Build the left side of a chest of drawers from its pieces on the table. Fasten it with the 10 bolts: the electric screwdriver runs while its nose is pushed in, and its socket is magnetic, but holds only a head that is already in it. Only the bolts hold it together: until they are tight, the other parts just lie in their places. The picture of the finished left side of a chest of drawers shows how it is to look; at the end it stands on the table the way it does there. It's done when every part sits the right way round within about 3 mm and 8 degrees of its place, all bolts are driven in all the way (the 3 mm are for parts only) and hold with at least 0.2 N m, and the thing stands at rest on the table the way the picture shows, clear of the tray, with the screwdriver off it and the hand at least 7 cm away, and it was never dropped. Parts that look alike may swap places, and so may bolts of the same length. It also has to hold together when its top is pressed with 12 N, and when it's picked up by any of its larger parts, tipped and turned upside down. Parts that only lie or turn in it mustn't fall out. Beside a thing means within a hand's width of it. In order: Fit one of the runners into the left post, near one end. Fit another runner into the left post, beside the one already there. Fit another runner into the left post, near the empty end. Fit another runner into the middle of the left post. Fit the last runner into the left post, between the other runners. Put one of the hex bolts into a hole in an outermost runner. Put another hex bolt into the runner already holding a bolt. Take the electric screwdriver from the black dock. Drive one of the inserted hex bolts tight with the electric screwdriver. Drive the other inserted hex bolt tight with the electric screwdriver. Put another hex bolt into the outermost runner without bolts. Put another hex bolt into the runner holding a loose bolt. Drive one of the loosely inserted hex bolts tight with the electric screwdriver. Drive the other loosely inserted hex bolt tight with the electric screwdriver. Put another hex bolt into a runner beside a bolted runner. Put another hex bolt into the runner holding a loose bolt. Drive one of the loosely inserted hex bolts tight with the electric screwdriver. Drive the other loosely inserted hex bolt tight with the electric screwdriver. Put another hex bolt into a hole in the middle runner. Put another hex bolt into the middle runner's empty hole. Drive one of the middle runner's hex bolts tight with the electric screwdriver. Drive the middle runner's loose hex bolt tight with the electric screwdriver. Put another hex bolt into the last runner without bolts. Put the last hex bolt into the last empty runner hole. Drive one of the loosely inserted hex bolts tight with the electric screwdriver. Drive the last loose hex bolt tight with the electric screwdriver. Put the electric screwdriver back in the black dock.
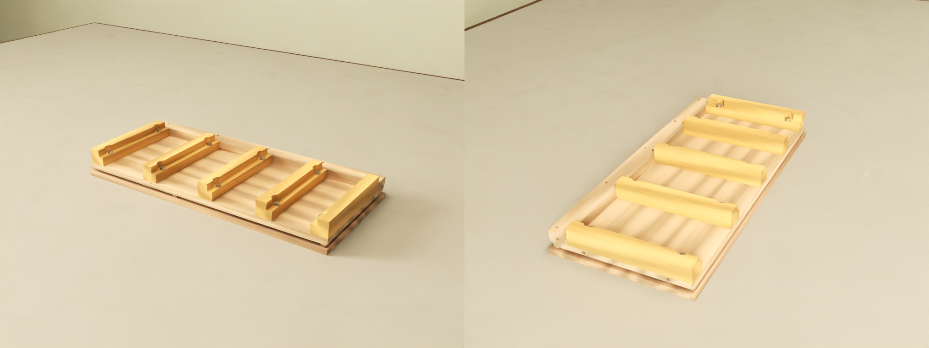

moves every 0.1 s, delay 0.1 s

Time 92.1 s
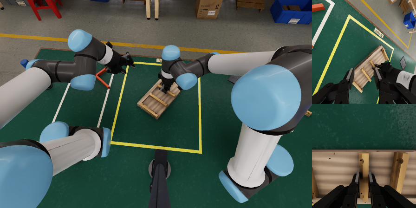C562 R515704380500600500440500420037 L465661383542586531582450527046

hold
hold
R500498501
R500494501
R500488500
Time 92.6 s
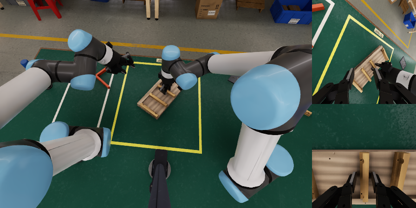C562 R515703380500600500440500420036 L465661383542586531582450527046

R501482499
R506480499
R514481499
R525485498
R534490497
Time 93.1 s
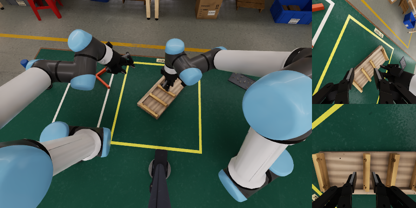C562 R521694380500600500440500420036 L465661383542585531582450527046

R543495497500501500500
R548498496
R552499495
R551499495
R552499496500501499500
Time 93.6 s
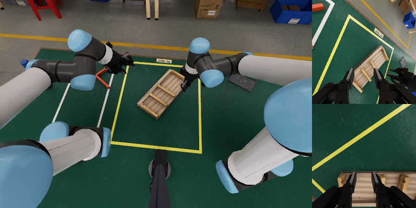C562 R547692378499600500439500421036 L465661383542585531582450527046

R552500496
R552501496
R553502496499501498500
R551501496
R553501497
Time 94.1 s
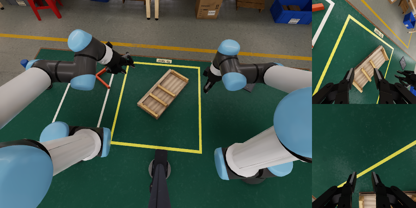C562 R576692376499600500438500422036 L465661383542585531582450527046

R552500497
R551499496500501499500
R552499496
R552499496
R552499496499501499500
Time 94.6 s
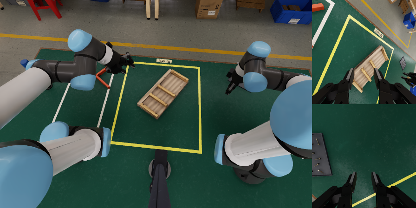C562 R604692374499600500437499422036 L465661383542585531582450527046

R552500497499501499510
R552501497
R553502497
R552501497500501499500
R552499498
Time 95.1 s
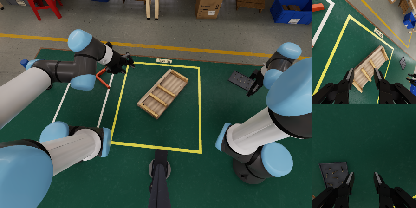C562 R633693373498600500436499423046 L465661383542585531582450527046

R553499498
R552501498
R553502497499501499500
R553501497
R552500497
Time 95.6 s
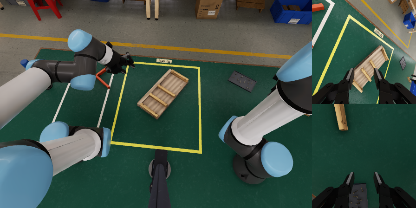C562 R662693372498600500435498424046 L465661383542585531582450527046

R549499496
R544500496500501499500
R536501497
R525501498
R517500499
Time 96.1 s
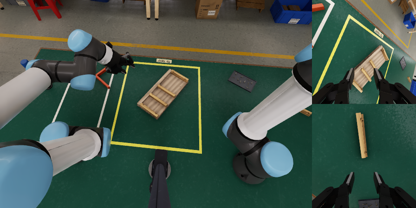C562 R683693370498600500434499425046 L465661383542585531582450527046

R509500499
hold
R500500501
hold
hold
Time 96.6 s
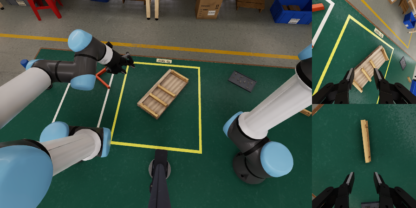C562 R685693370499600500434499425046 L465661383542586531582450527046

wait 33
R500500499
R503501497
R506503494500499500500
R510506489500497500500
R514509484500495500500
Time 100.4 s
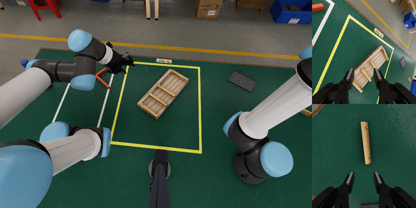C562 R687694368499600500435499424046 L465661383542585531582450527046

R516514481500495500500
R517517479500495499500
R515518482499496499500
R512517487499497499500
R507516493500498500500
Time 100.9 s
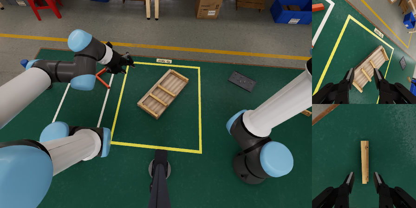C562 R696702359499600499442499418046 L465661383542585531582450527046

R503511497
R501508499
R500505500
R500503500
hold
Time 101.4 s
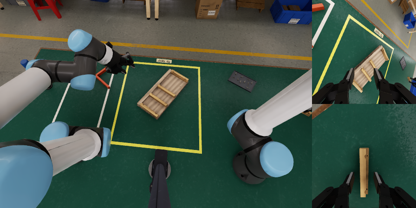C562 R697707357499600500443499418046 L465661383542585531582450527046

hold
R500500500500500500464
hold
hold
hold
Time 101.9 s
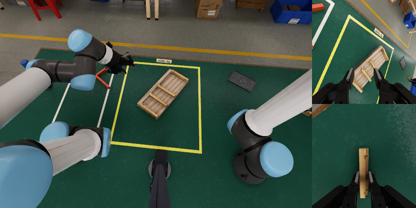C562 R697707357499600500443500418018 L465661383542586531582450527046

hold
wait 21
R500499500 L497499500
R499496500 L492499501500500501500
R499491500 L485498501499501502500
R499485501500499500500 L476497502499503503500
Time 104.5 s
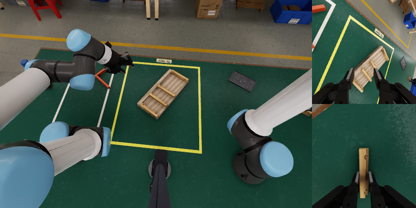C562 R697706357499600500443499418018 L463661383541586530583451527046

R496482502500497500500 L466495502499504504500
R491482502499495500500 L456493503498504505500
R485484504499492500500 L450492504497504506500
R477488506500488500500 L448491505497505507500
R471493508500485500500 L448492504497505507507
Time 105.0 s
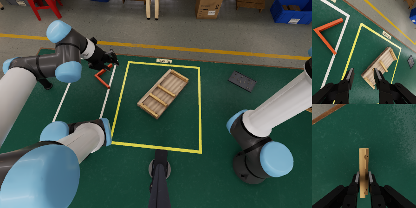C562 R691697359500600499452499412018 L440658385536590525588459522046

R468497508500483500500 L448492503497505507500
R465499508500482501500 L445492503496505507500
R465500508500482501500 L446493503496505507500
R465499509500482501500 L446493503497506507500
R465499508500482501500 L445493504497506507500
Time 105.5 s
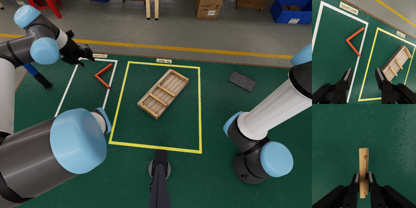C562 R673696363500600500484500401018 L411653386527595517594470515053

R466499508500482500500 L445494504497505507500
R465500507500482500500 L446494504497505507500
R465499508500482501500 L447493504497505507505
R465499508500482501500 L447493504497505507500
R465498509500482501500 L445493504497505507500
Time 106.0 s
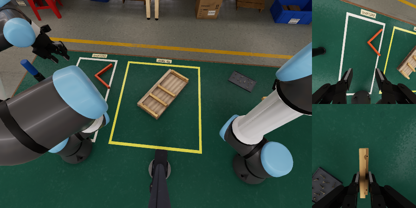C562 R653695367500600499519499402018 L382649387518598510598482506057

R466499509500482501500 L446493505497505507500
R465500509500482501500 L446493505497505507500
R465499507500482500500 L447493505497505507500
R465499507500482500500 L449494504497505507500
R466499508501482501500 L453496503498505506500
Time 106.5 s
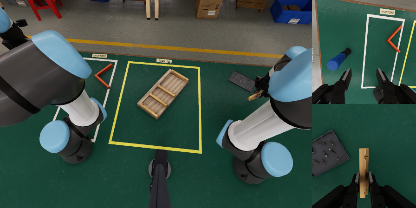C562 R634695371501600499551499414018 L352645389507600503600493497058

R466500508500482501500 L459498503498504505500
R466499509500482501500 L469501503499503504500
R465498509500482501500 L478503502499502504500
R465499509500482501500 L490504501
R464499509500482501500 L496504501
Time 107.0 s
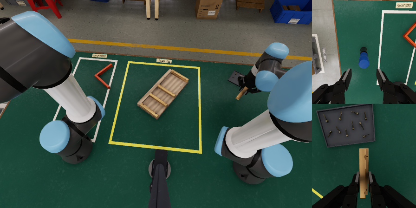C562 R615694375500600499578499437018 L335645390500600500600500491058

R465499508500482501500
R466499508501482501500 L500501500
R465500508501482501500
R465500508500482501500
R465499508500482500500
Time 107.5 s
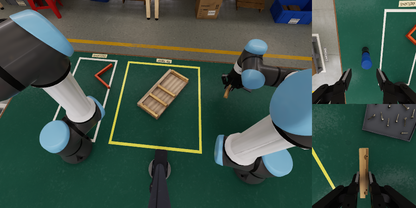C562 R595694380500600499594500467018 L334646390500600500600500491058

R466499508500482501500
R465499509500482501500
R466501509500482501500
R466500508500482501500
R466500508500482501500
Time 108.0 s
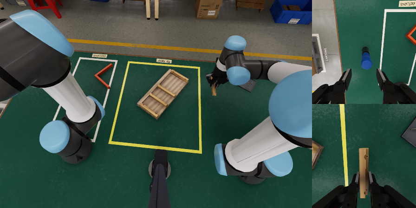C562 R576694384500600499600500501018 L334646390500600500600500491058

R465500508500481501500
R466499508501482501500
R465499509501482501500
R465499509500482500500
R466499509500482500500
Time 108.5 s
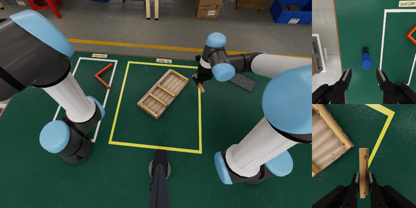C562 R556694388500600499593500536018 L334646390499600500600501491058

R465499509500482501500
R464500508500482501500
R465500508500482501500
R466500508500482501500
R469501508500484501500
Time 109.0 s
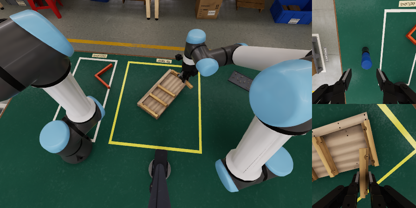C562 R537693392500600499575501566018 L334646390499600500600501491058

R474504506501487500500
R480507504501490500500
R487510503500493501500
R494511501
R498509500500499501500
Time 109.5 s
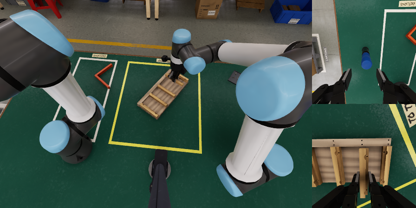C562 R525697395500600499560501580018 L334646390500600500600500491058

R500505500
hold
R501501500
hold
R500500500
